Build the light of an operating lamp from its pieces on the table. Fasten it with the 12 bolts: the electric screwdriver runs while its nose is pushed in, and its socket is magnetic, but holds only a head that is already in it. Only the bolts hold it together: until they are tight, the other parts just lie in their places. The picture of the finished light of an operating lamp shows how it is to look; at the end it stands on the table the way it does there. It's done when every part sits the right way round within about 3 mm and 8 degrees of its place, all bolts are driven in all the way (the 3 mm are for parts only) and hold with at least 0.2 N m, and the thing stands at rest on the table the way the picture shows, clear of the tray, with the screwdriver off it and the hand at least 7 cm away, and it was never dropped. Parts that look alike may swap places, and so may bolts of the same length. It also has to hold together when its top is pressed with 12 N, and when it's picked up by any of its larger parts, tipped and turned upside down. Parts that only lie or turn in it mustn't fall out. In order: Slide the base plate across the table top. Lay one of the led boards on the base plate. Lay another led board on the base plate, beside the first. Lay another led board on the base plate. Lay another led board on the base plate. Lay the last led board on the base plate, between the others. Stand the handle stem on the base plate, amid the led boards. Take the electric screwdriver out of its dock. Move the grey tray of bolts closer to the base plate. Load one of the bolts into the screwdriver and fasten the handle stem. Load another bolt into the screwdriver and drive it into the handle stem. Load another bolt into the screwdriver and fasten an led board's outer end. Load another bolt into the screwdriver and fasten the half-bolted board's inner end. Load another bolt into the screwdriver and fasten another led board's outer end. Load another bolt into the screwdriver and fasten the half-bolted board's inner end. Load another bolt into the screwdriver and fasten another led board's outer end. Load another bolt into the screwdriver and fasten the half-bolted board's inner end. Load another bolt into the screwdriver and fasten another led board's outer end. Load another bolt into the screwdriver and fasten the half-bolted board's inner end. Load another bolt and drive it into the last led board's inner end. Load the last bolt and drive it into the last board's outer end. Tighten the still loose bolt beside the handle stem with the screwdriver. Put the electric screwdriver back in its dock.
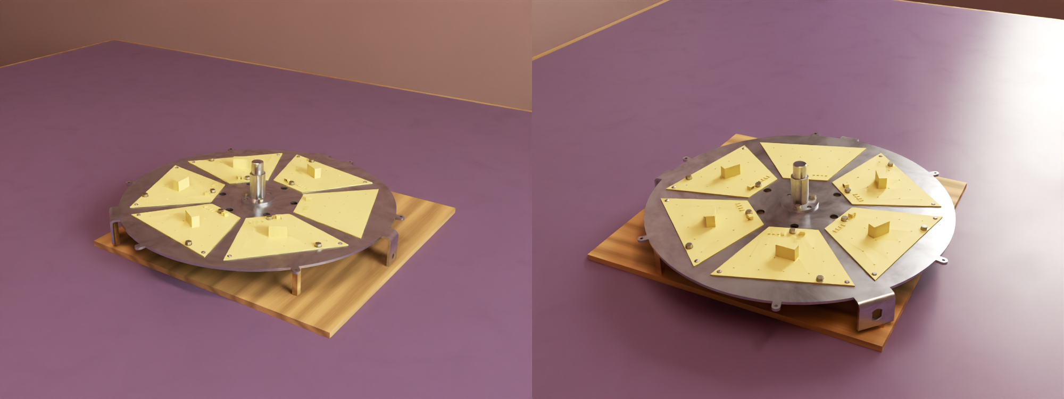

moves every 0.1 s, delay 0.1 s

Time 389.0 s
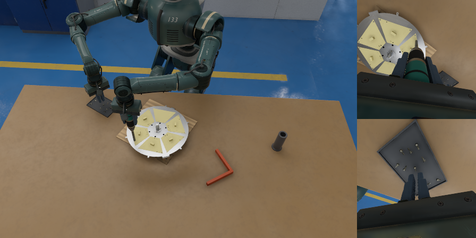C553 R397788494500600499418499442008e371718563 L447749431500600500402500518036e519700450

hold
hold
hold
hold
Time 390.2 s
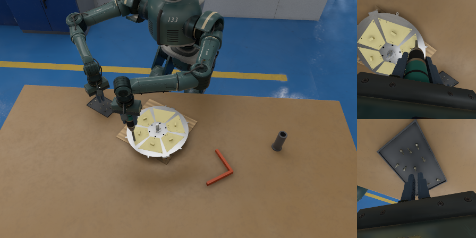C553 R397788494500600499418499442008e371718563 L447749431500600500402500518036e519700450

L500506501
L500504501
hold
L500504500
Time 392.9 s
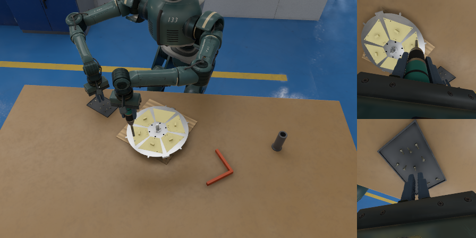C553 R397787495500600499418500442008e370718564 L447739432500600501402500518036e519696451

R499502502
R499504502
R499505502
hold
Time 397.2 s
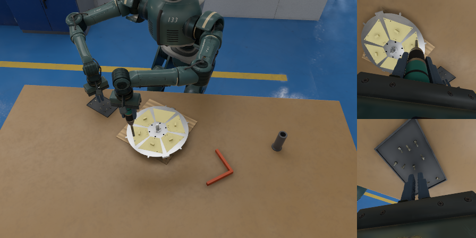C553 R396789495500600499418500443008e370719564 L447739432500600501402500518036e519696451

R503505498500502500500
R503505498500502500500
R502505499500503500500
R500505500
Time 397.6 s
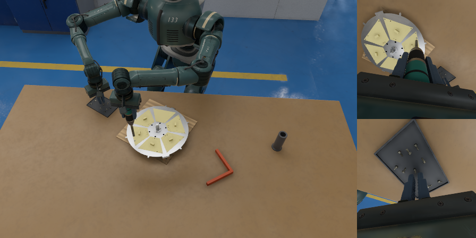C553 R397791494500600499416500446008e371720563 L447739432500600501402500518036e519696451

R500504500
R500504500
R500504500
R499503500
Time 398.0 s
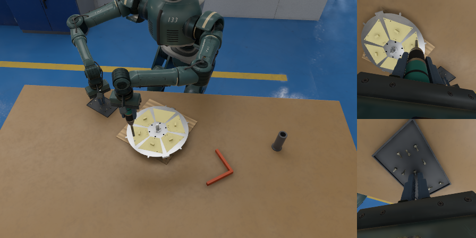C553 R397793494500600499416500446008e371721563 L447739432500600501402500518036e519696451

R500503500
R500503500
R500500500
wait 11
R501500501
hold
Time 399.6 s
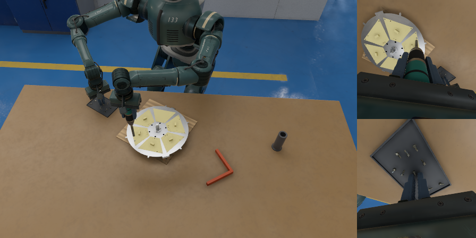C553 R397793494500600499416500446007e371721563 L447739432500600501402500518036e519696451

R500501500
R500501500500500500492
hold
hold
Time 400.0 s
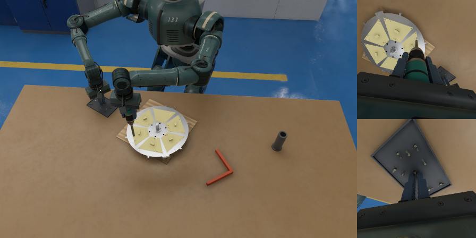C553 R397793494500600499416500446002e371721563 L447739432500600501402500518036e519696451

hold
hold
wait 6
R500497500
R500492500
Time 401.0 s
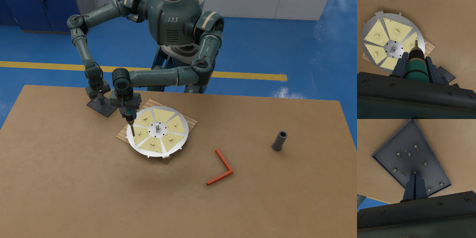C553 R397793494500600499416500446002e371721563 L447739432500600501402500518036e519696451

R503486499499499498500
R507483499497498494500
R515486497493495488500
R524490495489492482500
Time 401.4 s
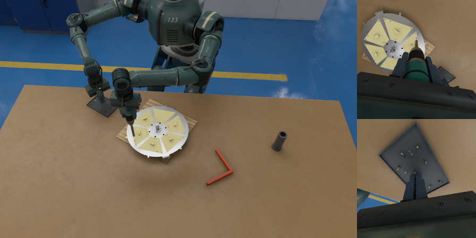C553 R400787494506600496417503444002e370720566 L447739432500600501402500518036e519696451

R528492494486491479500
R529492493484491478500
R529492493483491478500
R529492493483492478500
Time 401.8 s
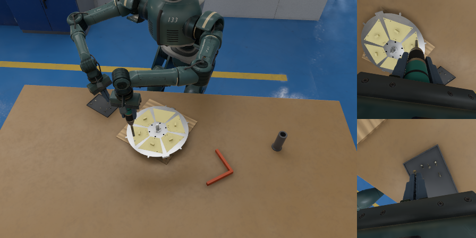C553 R412784491537590478428513432002e369725575 L447739432500600501402500518036e519696451

R528492494482493478500
R528492495481493479500
R528491496481493480500
R528490496480494480500
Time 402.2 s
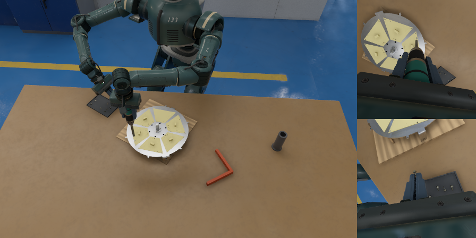C553 R424781488565566463441514421002e371734582 L447739432500600501402500518036e519696451

R527490496480495480500
R525490496480496481500
R520491497483497485500
R515494499487498489500
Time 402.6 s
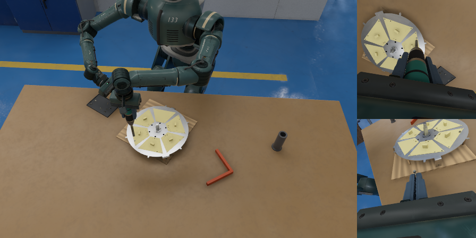C553 R436776486582533454449505414002e377747586 L447739432500600501402500518036e519696451

R508497500493499494500
R503499500
hold
hold
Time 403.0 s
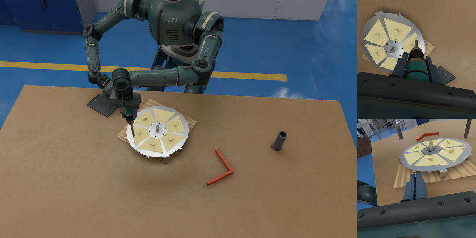C553 R439775486585523452451501413002e379751587 L447739432500600501402500518036e519696451

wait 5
L500497500
L500496503
L499494508
L498493517
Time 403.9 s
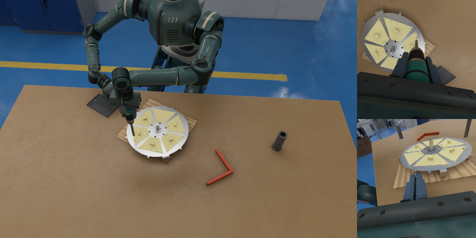C553 R439775486585523452451501413002e379750586 L447738433500600501402500518036e519695451

L497493527
L496493536
L496492543
L496491547
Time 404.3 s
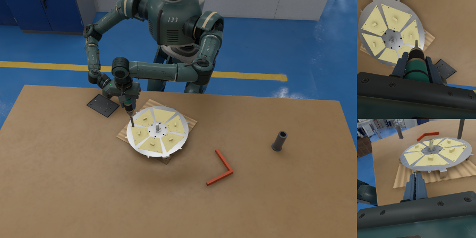C553 R438775486585523452451501413002e379750587 L446735447500600500402500518036e520694451

L496491549
L496492550
L495493550
L495495546
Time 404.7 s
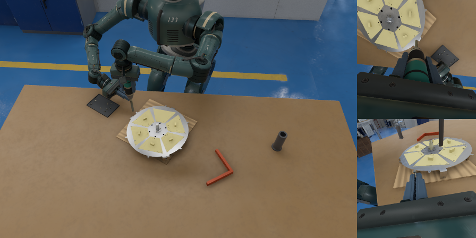C553 R439775486585523452451501413002e379751586 L444732469500600500402500518036e516692452

L496497543
L497499535
L498501526
L499502515
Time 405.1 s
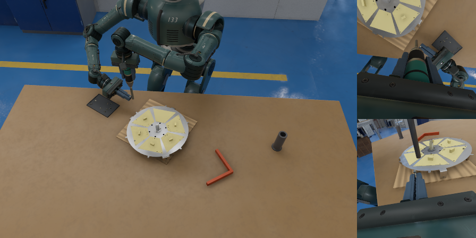C553 R439775486585523452451501413002e379751586 L442732484500600500402500518036e511691454

L500502507
L500501502
hold
hold
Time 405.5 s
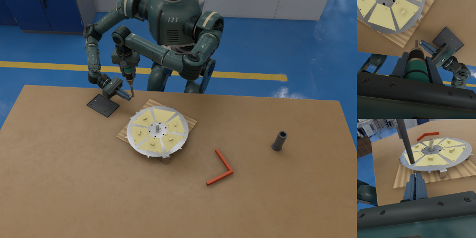C553 R438775486585523452451501413002e379750586 L442733486500600501402500518036e510691454

hold
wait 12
L495500503
L489502506
L488503507
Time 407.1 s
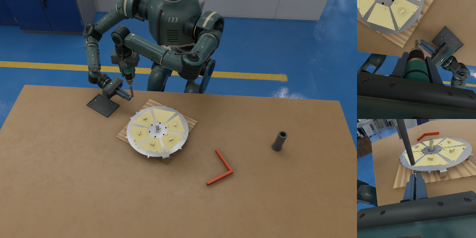C553 R439775486585523452451501413002e379750586 L440734487500600501402500518036e508691455

L492502505
hold
hold
L500499500
hold
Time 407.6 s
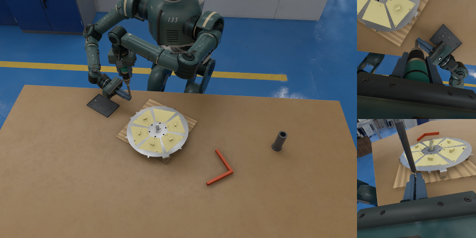C553 R439775486585523452451501413002e379750586 L438735488500600501402500518036e506691456

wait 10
L500500500
L500500500500495500500
L501500500500488500500
R500499500 L501500500500482500500
L500501501500480500500
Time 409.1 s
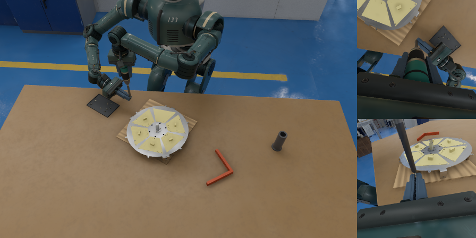C553 R439775486585523452451501413002e379750586 L438735488499600501400499507036e506691456

L499500501500480500500
L499500500500481500500
L499500499500481500500
L501500498500480500500
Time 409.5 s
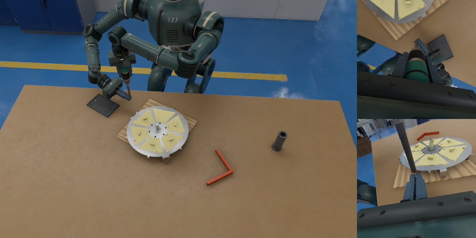C553 R438775486585524452450501413002e379750586 L437735488499600500403499477036e506690456

L502500499500480500500
L502500500500481500500
L500499501
L499499501500505500500
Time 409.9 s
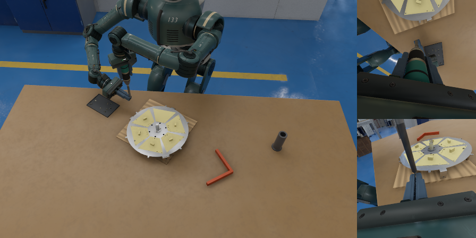C553 R439775486585524452451501413001e379750586 L438735487499600500413499451036e507689456

L499500501500516500500
L500500500500520500500
L500499500500520501500
L500499500500520501500
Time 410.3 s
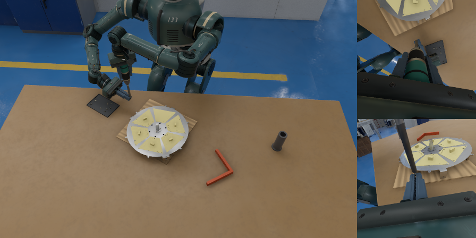C553 R438775486585523452451501413002e379750586 L438735487499600500404499472036e506690456

L500499500501520500500
L499499501501519500500
L500500501500519500500
L500500501500520500500
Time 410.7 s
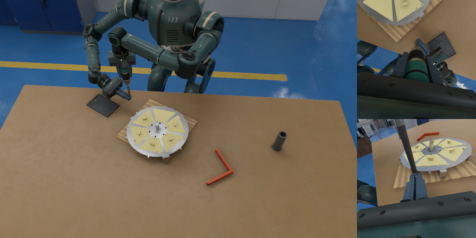C553 R438775486585523452451501413001e379750587 L438735488499600501400499500036e506691456

L500500500500520500500
L500500500501519500500
L500500500500519500500
L500500501500520500500
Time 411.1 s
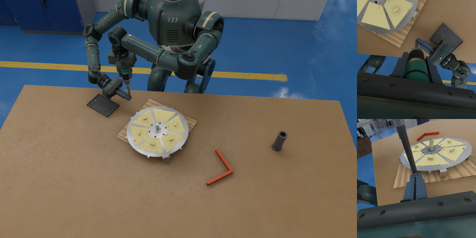C553 R439775486585523452451501413002e379750587 L438736488499600501404499529036e506692456

L500500501500520500500
L500500500500519500500
L500500500501519500500
L500500500501520500500
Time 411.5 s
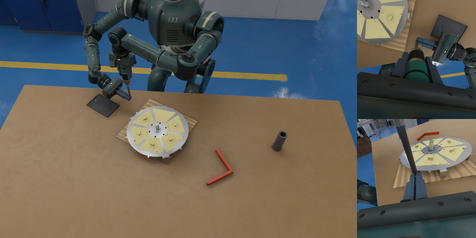C553 R438775486585524452451501413001e379750586 L438736488500600501417499556036e506693456

L500499501500513500500
L500499501500502500500
L500500501500496500500
hold
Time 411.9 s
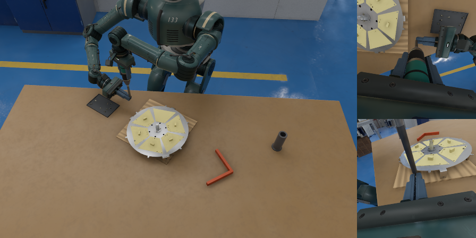C553 R438775486585523452451501413002e379750586 L439736488500600501425499566036e505694456

hold
hold
hold
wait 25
R500500500500500500515
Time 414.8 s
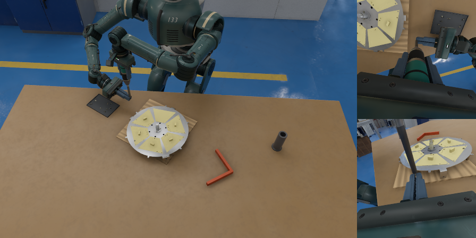C553 R438775486585524452451501413002e379750586 L439736488500600500424499565036e505694456

R500500500500500500507
hold
hold
R500500501 L500497500
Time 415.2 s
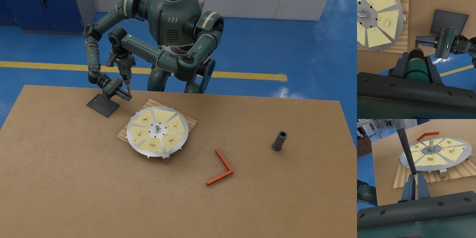C553 R438775486585524452451501413008e379750586 L439736488500600501424499565036e506694456

R498500502 L500496499
R495499502502500499500 L501495497500499500500
R491499503507502499500 L504495493500497500500
R489500502514504499500 L509496485500495500500
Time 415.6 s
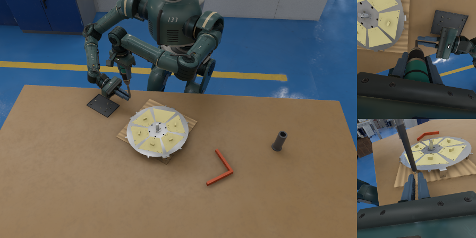C553 R436775486584525452450506414008e378749587 L439735487500600501423499563036e507693455

R488502500523507498500 L514499474500491500500
R488504498531510497500 L518502465500488500500
R488505498534512497500 L522505460500486500500
R487506498535515497500e487472488 L524505457500485500500
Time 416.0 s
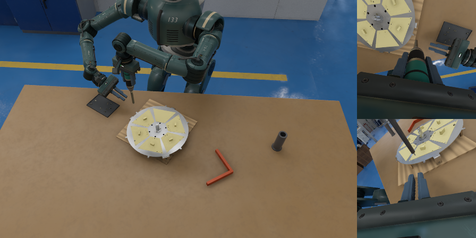C553 R431776486579541455440540431008e373740585 L446736473499600501413499550036e517695451

R487506498535517497500 L523505456500485500500
R487506497534518498500 L522504456500485500500
R488506497533520499500 L523504457500485500500
R488505498532522499500 L522506460500487500500
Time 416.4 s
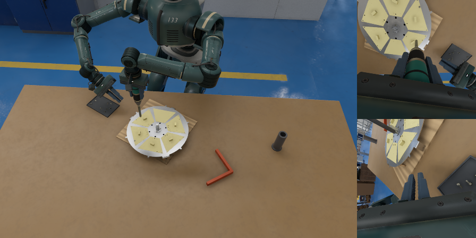C553 R426779486569560460429567477008e369729579 L456738454499600501404499529036e530697449

R488504499531523500500 L517510468500490500500
R487504499530525500500 L511512478500492499500
R487504498529526501500 L505511489
R487505498527527502500 L502508496499499500500
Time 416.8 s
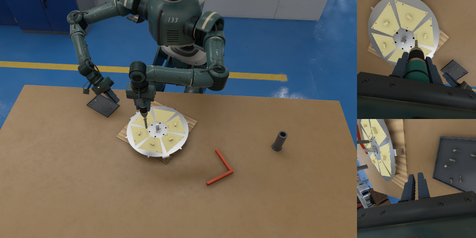C553 R420781486556576467431565532008e368721573 L461743444500600502402499518036e535700448

R486505498526529503500
R486505499525530503500 L500500501
R487504498523531504500
R487503498521532505500
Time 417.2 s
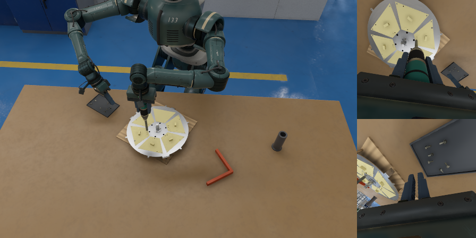C553 R415783485540588476454542578008e369713566 L461744444499600501402499518036e536700448

R487503499520533506500
R487504499519534507500e507482481
R487504499517534507500
R486503498515535508500
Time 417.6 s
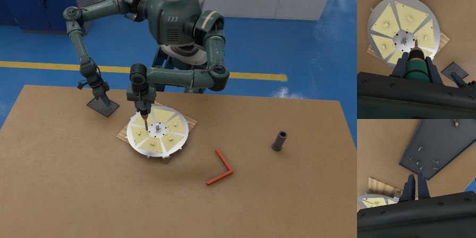C553 R409784484522597486497515599008e372706558 L461744444499600501402499518036e536699448

R486504499513535510500
R487503498511534510500
R488505499509530509500
R490507499507524508500e509494485
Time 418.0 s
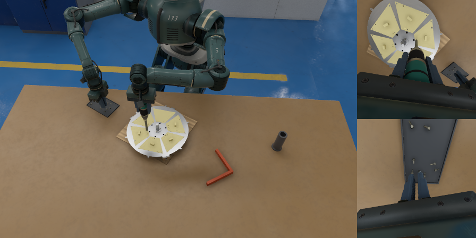C553 R404786484505600497543501590008e375703551 L461744444499600501402499518036e536699448

R493508500504515506500 Le500503500
R497506500501507503500
hold
R500500500
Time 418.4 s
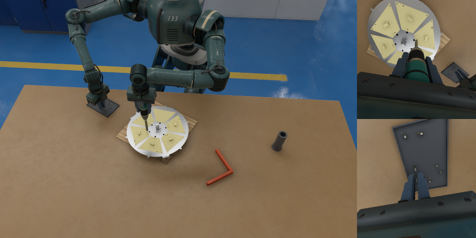C553 R402788483499600500556501583008e377703548 L461744444499600501402499518036e536700448

R501500501500500500500
hold
R500500500
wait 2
Re498511503
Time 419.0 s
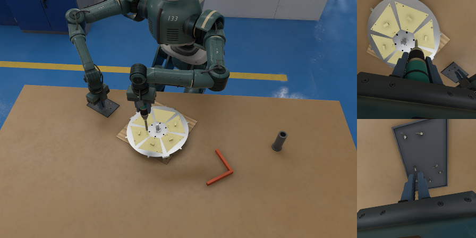C553 R402788484499600500556501583008e377703548 L461744444499600501402499518036e536700448

R501500500e496522507 Le500500500
Re497528509
Re499527508
Re500529507
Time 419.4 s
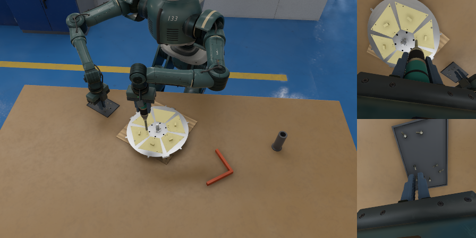C553 R403788484499600500556501583008e376714552 L461744444499600501402499518036e536699448

Re501529507
Re503528506
Re505527506
Re507527505
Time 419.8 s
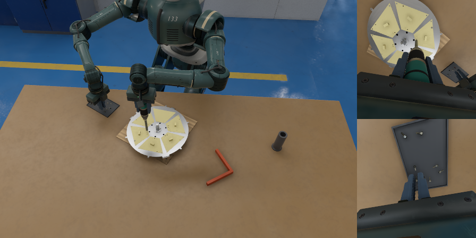C553 R402788484499600500556501583008e377726554 L461744444499600501402499518036e536700448

Re509527504
Re510526503
R500500500
R500500500
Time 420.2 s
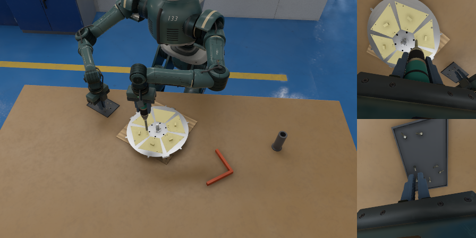C553 R402789484499600500556501583008e380735556 L461745444499600501402499518036e536700448

hold
hold
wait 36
R501500501500498500500
R502499502500493500500
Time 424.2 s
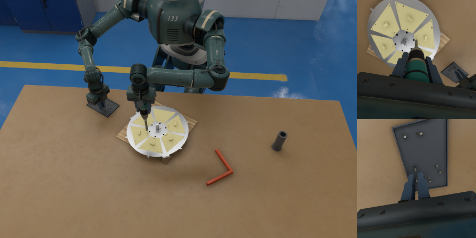C553 R402788484499600500555501584008e380735556 L461744444499600501402499518036e536700448

R503499504500486500500
R504499507500477500500
R505499509500468500500
R507499511500462500500
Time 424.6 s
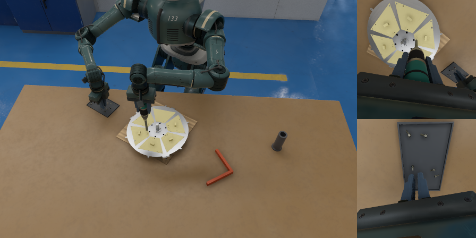C553 R404788487499600499525501597008e379734557 L461744444499600501402499518036e536700448

R508498512500460500500
R508498512500459500500
R507498512501458500500
R508498513501458500500
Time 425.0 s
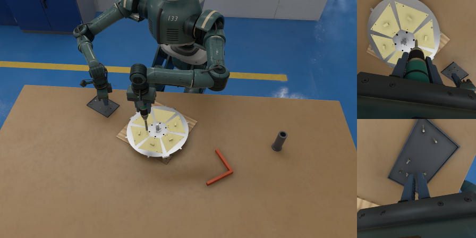C553 R407787492499600499465500594008e376732560 L461744444499600501402499518036e536700448

R508498513500458500500
R508499513500458500500
R508499512500458500500
R507498512500458500500
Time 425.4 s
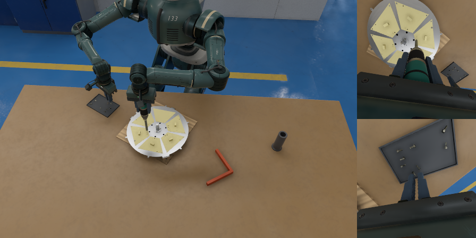C553 R409787497499600499417500556008e374730563 L461744444499600501402499518036e536700448

R507497513500458500500
R508498513500458500500
R508498513500458500500
R508498513500458500500
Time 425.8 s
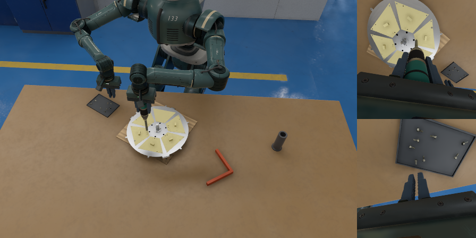C553 R412786502499600498400499497008e372727566 L461744444499600501402499518036e536700448

R507499512501458500500
R506499510501458500500
R503499506500458500500
R500499501500458500500
